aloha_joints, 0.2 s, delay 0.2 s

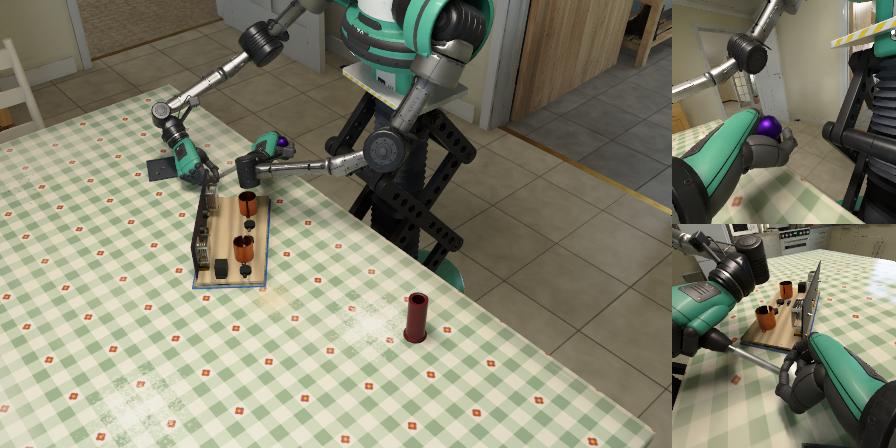R joints 37 27 -34 52 94 -84 -49, 437 -164 25, -57 34 -75, 51 86 0, 0, tips 17 40 106, 19 51 108, 7 45 63, -11 43 56, -22 42 51. L joints 34 4 -52 62 100 -93 -71, 261 -99 72, -68 -19 -71, 31 81 -50, 0, tips 36 -64 103, 20 -37 69, 6 -36 69, -9 -31 65, -21 -30 63. Torso joints 318. Base. Camera 989 1219 1069, -43 -64 -63, -83 56 -1
[0.585, 0.070, -0.912, 1.078, 1.742, -1.626, -1.239, 0.00, 0.036, -0.064, 0.103, 0.020, -0.037, 0.069, 0.006, -0.036, 0.069, -0.009, -0.031, 0.065, -0.021, -0.030, 0.063, 0.639, 0.474, -0.588, 0.903, 1.637, -1.474, -0.859, 0.00, 0.017, 0.040, 0.106, 0.019, 0.051, 0.108, 0.007, 0.045, 0.063, -0.011, 0.043, 0.056, -0.022, 0.042, 0.051, 0.318, 0.000, 0.000, 0.000]

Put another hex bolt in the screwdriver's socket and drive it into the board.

[0.585, 0.076, -0.912, 1.092, 1.747, -1.638, -1.222, 0.00, 0.034, -0.065, 0.102, 0.021, -0.046, 0.056, 0.005, -0.043, 0.058, -0.011, -0.040, 0.052, -0.021, -0.039, 0.049, 0.632, 0.476, -0.589, 0.919, 1.638, -1.473, -0.852, 0.00, 0.020, 0.053, 0.098, 0.022, 0.038, 0.098, 0.007, 0.045, 0.063, -0.011, 0.043, 0.056, -0.021, 0.041, 0.052, 0.318, 0.000, 0.000, 0.000]
